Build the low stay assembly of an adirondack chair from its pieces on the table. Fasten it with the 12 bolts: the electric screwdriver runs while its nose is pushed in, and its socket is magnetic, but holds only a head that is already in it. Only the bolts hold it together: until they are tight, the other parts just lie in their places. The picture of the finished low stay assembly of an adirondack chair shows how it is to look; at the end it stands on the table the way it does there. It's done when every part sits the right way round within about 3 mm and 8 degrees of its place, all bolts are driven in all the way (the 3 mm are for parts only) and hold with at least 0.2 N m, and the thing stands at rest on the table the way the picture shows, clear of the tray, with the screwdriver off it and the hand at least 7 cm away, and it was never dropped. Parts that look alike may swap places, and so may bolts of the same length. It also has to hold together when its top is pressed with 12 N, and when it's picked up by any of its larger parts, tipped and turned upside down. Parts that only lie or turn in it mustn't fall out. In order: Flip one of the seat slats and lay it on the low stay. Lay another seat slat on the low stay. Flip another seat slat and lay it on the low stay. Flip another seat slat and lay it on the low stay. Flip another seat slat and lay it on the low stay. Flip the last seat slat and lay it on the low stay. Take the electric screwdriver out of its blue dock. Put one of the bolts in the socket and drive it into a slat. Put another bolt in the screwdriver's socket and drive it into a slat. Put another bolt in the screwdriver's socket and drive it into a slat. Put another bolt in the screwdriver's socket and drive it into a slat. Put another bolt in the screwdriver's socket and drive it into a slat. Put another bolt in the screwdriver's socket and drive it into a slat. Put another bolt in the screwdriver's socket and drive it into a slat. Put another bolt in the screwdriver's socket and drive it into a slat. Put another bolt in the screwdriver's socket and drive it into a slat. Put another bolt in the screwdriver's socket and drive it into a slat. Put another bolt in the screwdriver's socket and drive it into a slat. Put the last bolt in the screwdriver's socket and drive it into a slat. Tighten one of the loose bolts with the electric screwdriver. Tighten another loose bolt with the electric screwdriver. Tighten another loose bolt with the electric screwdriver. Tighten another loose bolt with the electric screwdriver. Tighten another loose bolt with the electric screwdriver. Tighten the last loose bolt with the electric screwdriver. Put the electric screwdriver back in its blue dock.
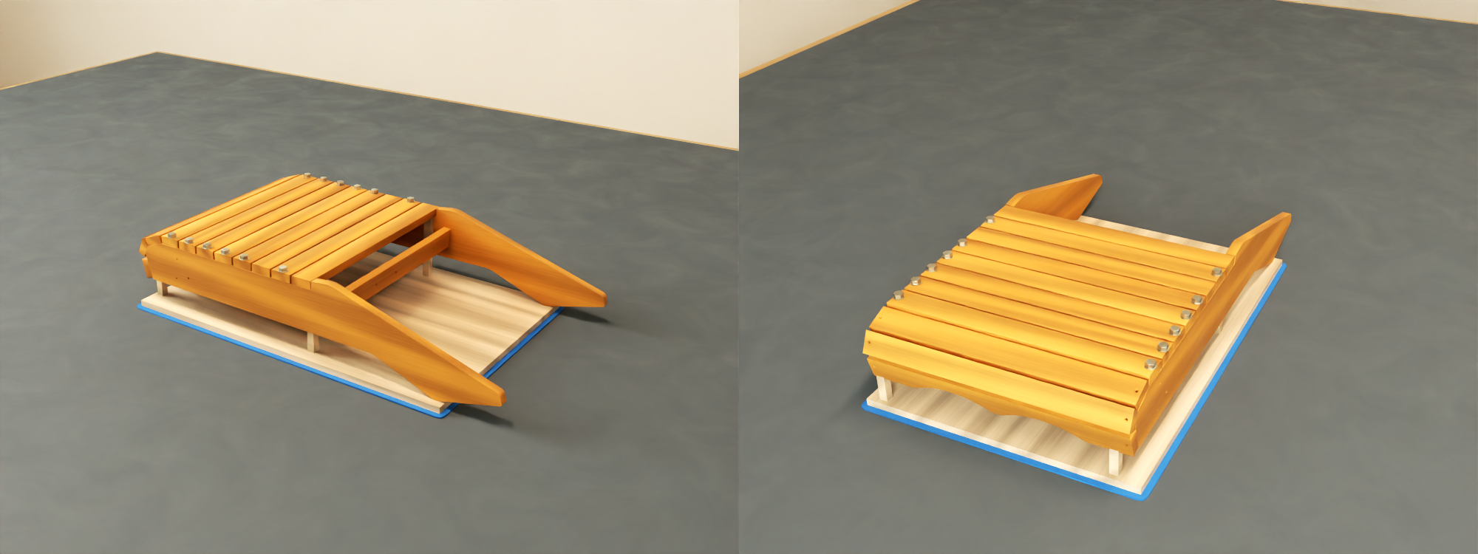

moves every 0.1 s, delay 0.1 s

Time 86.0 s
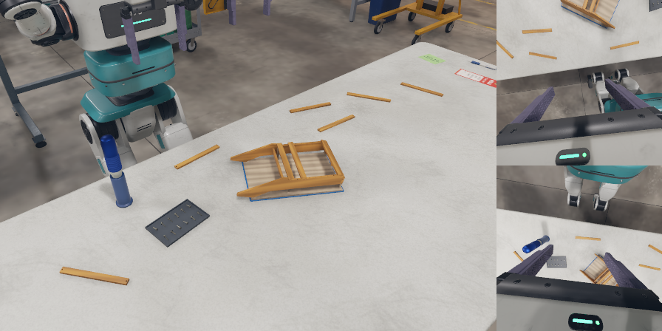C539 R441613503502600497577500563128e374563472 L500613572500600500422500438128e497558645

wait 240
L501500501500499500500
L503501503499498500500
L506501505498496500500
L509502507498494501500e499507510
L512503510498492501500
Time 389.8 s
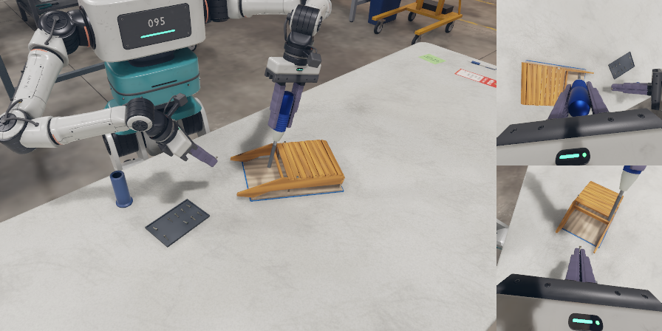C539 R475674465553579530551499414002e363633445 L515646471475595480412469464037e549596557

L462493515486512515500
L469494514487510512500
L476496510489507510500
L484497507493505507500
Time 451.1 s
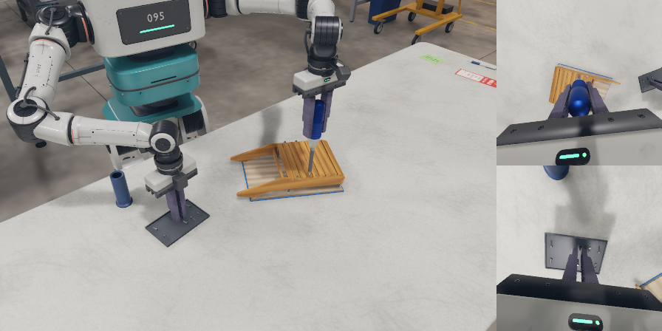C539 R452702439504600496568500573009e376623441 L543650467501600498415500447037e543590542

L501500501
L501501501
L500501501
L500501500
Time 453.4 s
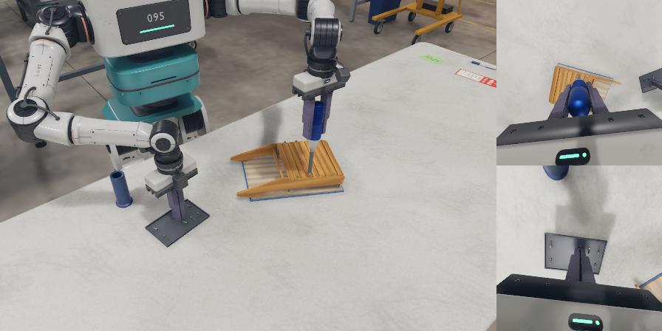C539 R452702440504600496568500573002e376623441 L543651467501600499415500447037e543591542

L501499500
hold
L501499501
hold
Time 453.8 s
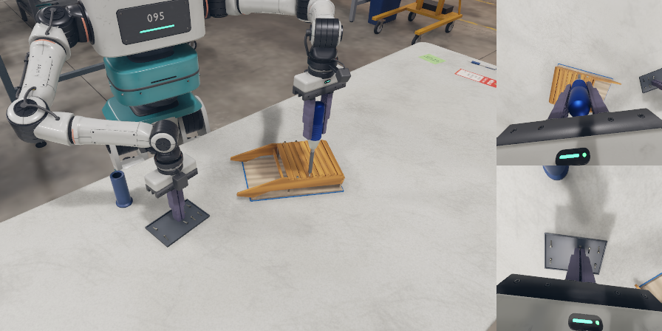C539 R452702440504600496568500573002e376623441 L543651467501600498415500447037e543591542

hold
L500499500
hold
hold
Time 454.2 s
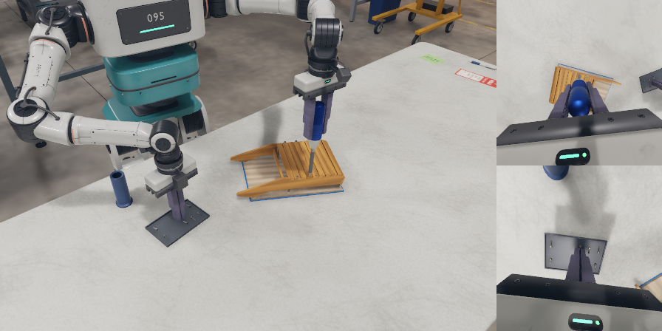C539 R452702440504600496568500573002e376623441 L543651467501600498415500447037e543591542

hold
hold
hold
hold
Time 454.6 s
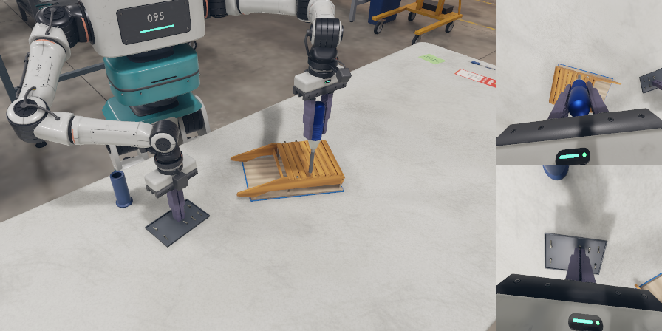C539 R452702440504600496568500573002e376623441 L543651467501600498415500447037e543591542

L499498501
hold
L499498501
hold
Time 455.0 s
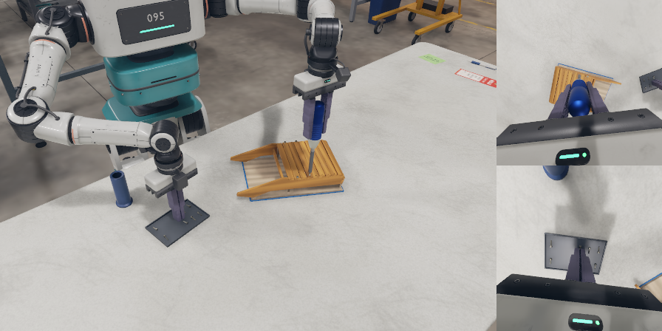C539 R452702440504600496568500573002e376623441 L543651467501600498415500447037e543591542

L501499500
hold
hold
L500499500
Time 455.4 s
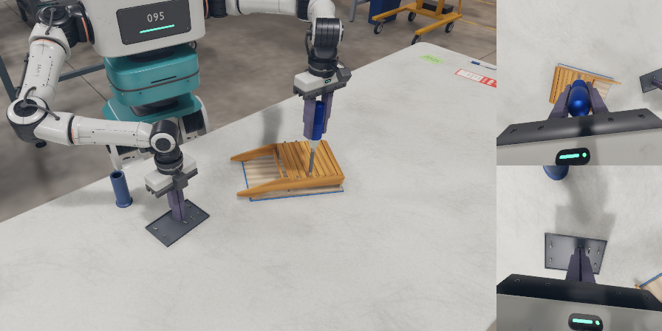C539 R452702440504600496568500573002e376623441 L543651467501600498415500447037e543591542

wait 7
L500498500
L500496500
L501493499
L502490495
L502492494
L501495497
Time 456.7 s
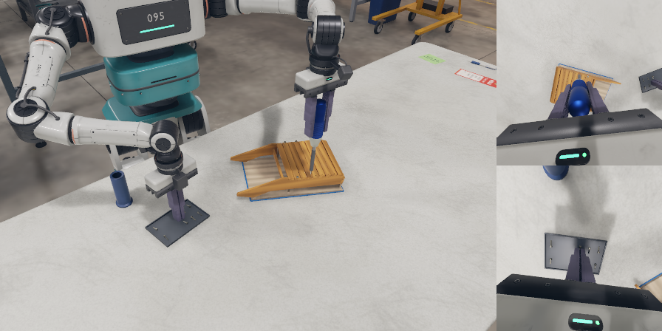C539 R452702440504600496568500573002e376623441 L544649466501600499415500447037e542590541

hold
hold
hold
hold
hold
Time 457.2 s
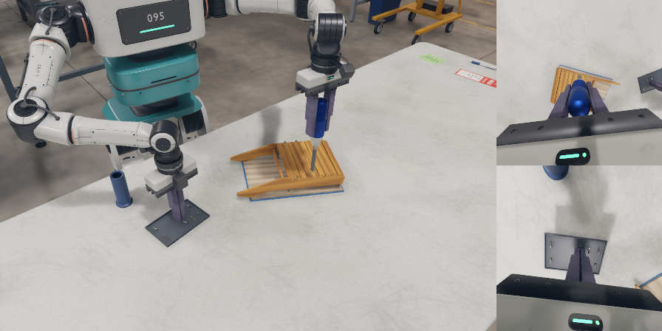C539 R452702440504600496568500573002e376623441 L544648466501600498415500447037e542589541

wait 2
L499501502
L497505505
L497506505
L499504502
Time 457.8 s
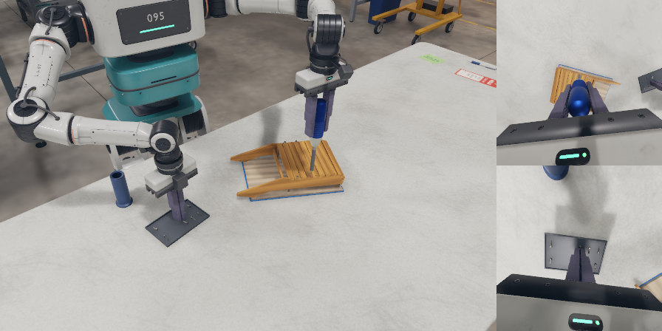C539 R452702440504600496568500573002e376623441 L544650467501600498415500447037e543590542

L500502500
L500502500
L500501500
hold
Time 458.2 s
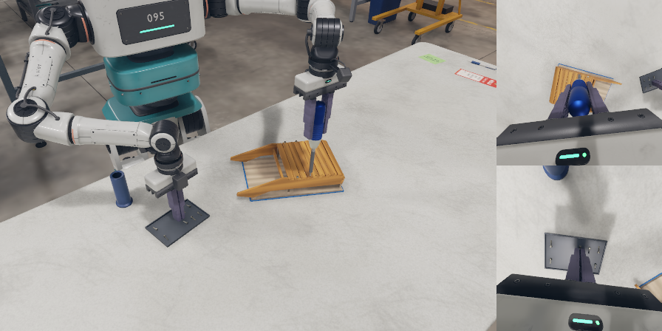C539 R452702440504600496568500573002e376623441 L544651467501600498415500447037e543591542

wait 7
L500499499
hold
L499499499
hold
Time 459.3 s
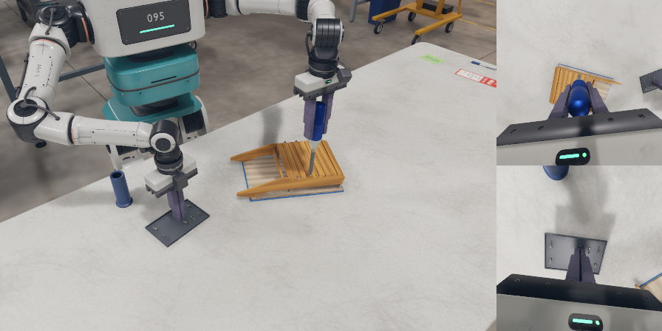C539 R452702440504600496568500573002e376623441 L544652467501600499415500447037e543591542

hold
L500498501
hold
L501498501
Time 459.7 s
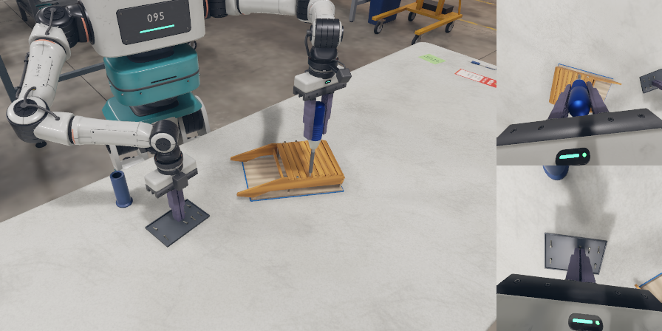C539 R452702440504600496568500573002e376623441 L543651467501600498415500447037e543591542

hold
hold
hold
hold
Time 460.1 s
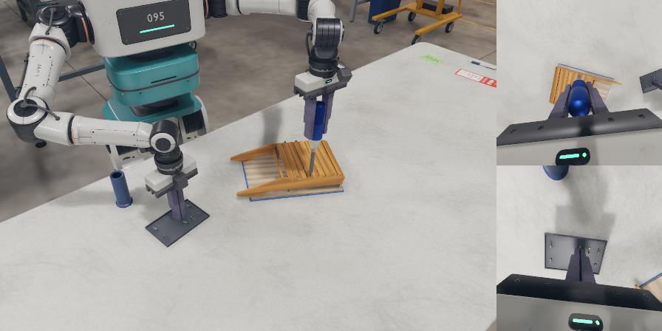C539 R452702440504600496568500573002e376623441 L544651467501600498415500447037e543591542

hold
hold
hold
hold
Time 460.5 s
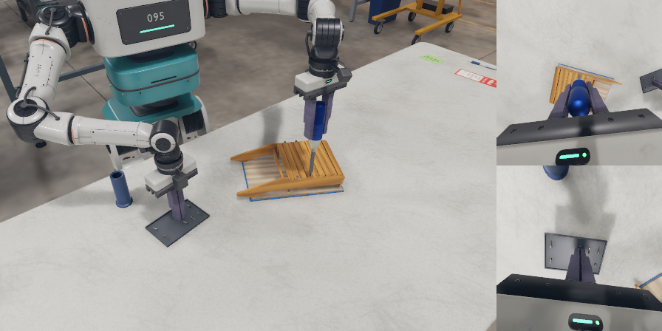C539 R452702440504600496568500573002e376623441 L544651467501600498415500447037e543591542

L499499500
L498498499
hold
L499498499
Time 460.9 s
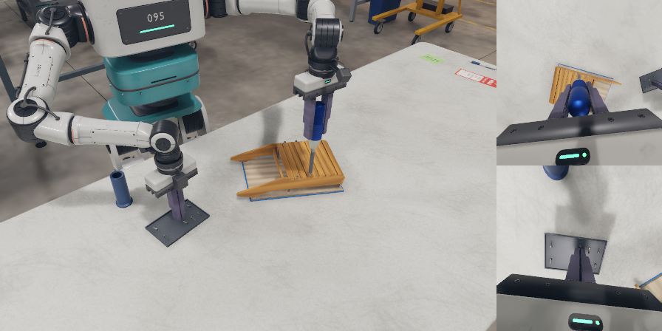C539 R452702440504600496568500573002e376623441 L543651467501600499415500447037e543591542

L500499500
L501500501
hold
hold
hold
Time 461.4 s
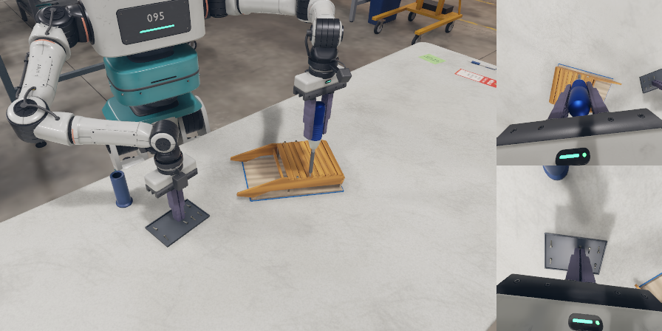C539 R452702440504600496568500573002e376623441 L544652467501600498415500447037e543591542

hold
hold
hold
hold
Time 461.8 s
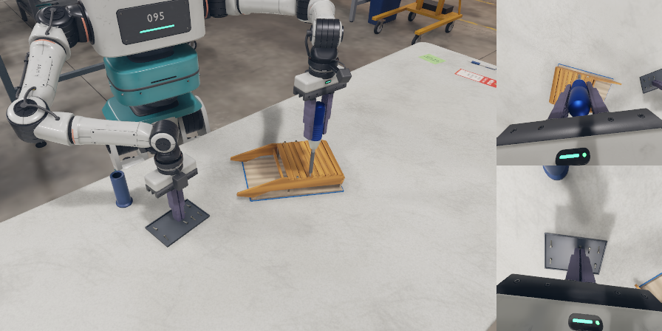C539 R452702440504600496568500573002e376623441 L544652467501600498415500447037e543591542

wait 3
L500499500
L499500499
L499502499
L499502500
L500501500
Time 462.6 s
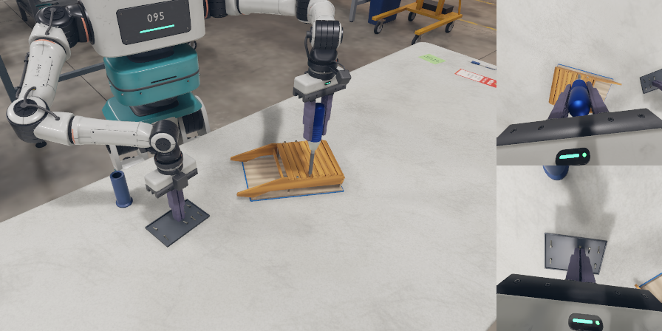C539 R452702440504600496568500573002e376623441 L543653467501600499415500447037e543591542

L501501500
L500502500
hold
hold
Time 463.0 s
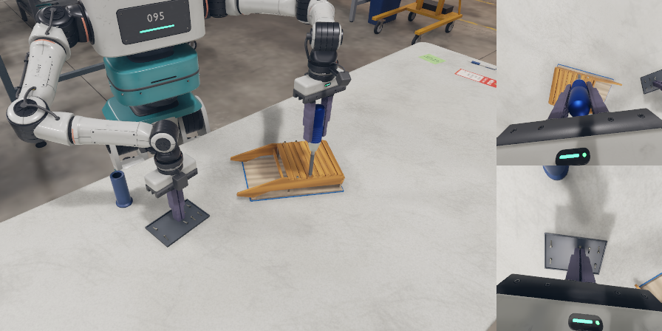C539 R452702440504600496568500573002e376623441 L543653467501600498415500447037e543592542

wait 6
L500500501
L499499501
hold
L498498501
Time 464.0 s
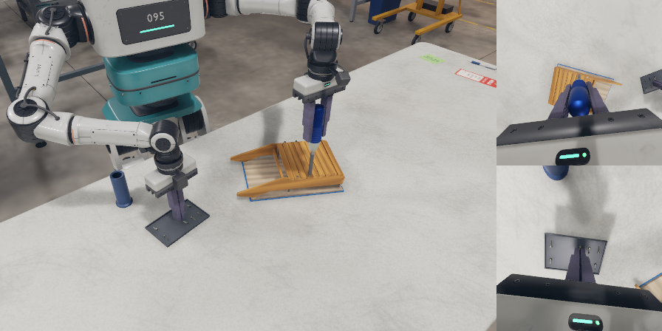C539 R452702440504600496568500573002e376623441 L543653467501600498415500447037e543592542

L499498501
L501499500
hold
hold
